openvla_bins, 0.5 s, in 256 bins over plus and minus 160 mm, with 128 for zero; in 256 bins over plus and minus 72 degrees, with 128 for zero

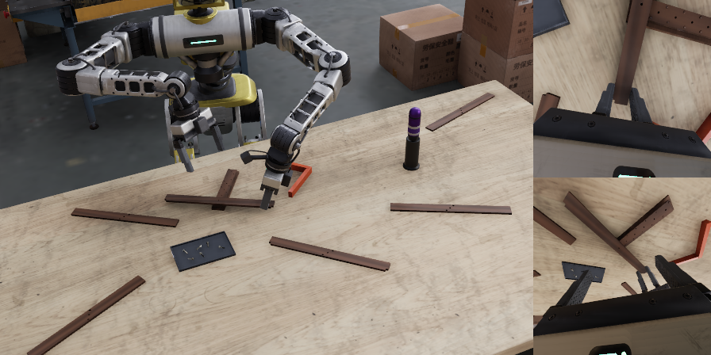R -165 -56 1781, 30 87 39, 64 -49 60, 110. L -1 63 1795, -23 76 61, 20 -57 79, 28. Base. Camera 1139, -7 -81 -59

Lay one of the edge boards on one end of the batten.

128 128 128 128 128 128 255 128 129 129 128 128 128 34 128 128 128
